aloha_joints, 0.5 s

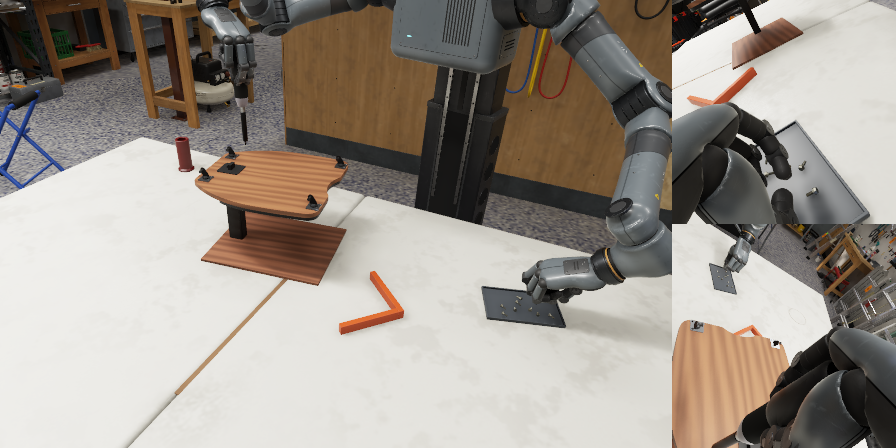R joints 33 61 -11 108 98 -87 -39, 545 -236 1128, 4 2 -100, 21 98 3, 19, tips 17 26 123, 25 63 124, 6 60 124, -14 43 57. L joints -4 54 -4 79 99 -79 -78, 387 439 796, -17 -16 -97, -44 90 -7, 0, tips 17 -35 107, 25 -58 109, 6 -44 75, -13 -41 67. Torso joints 738. Base. Camera 1202 561 1406, -66 -53 -54, -63 77 2
[-0.065, 0.946, -0.067, 1.374, 1.732, -1.372, -1.361, 0.00, 0.017, -0.035, 0.107, 0.025, -0.058, 0.109, 0.006, -0.044, 0.075, -0.013, -0.041, 0.067, 0.584, 1.063, -0.188, 1.883, 1.718, -1.515, -0.672, 0.20, 0.017, 0.026, 0.123, 0.025, 0.063, 0.124, 0.006, 0.060, 0.124, -0.014, 0.043, 0.057, 0.738, 0.000, 0.000, 0.000]

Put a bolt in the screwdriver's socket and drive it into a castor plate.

[-0.067, 0.946, -0.067, 1.375, 1.733, -1.371, -1.361, 0.00, 0.017, -0.035, 0.107, 0.025, -0.059, 0.109, 0.006, -0.044, 0.074, -0.013, -0.041, 0.067, 0.613, 1.045, -0.204, 1.804, 1.711, -1.522, -0.728, 0.04, 0.022, 0.061, 0.110, 0.023, 0.041, 0.114, 0.006, 0.049, 0.119, -0.013, 0.043, 0.057, 0.738, 0.000, 0.000, 0.000]
